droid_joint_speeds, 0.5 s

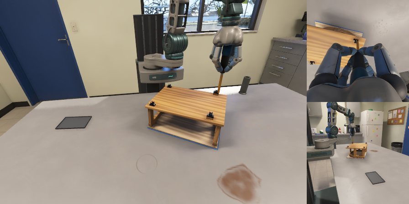R joints -42 17 -1 113 1 65 -1, 482 243 263, 5 2 -100, 91 41 6, 16, tips 0 -17 154, 17 0 155, 0 18 155, -17 0 155. Torso joints 582. Base. Camera 1024 -125 448, -86 10 -51, 14 99 -4

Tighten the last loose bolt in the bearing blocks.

[0.00, -0.01, -0.03, -0.04, 0.00, 0.07, 0.01, 0.99, 0.000, 0.000, 0.000, 0.000, 0.000, 0.000, 0.000, 0.000, 0.000, 0.000, 0.000, 0.000, 0.000, 0.000, 0.000, 0.000]
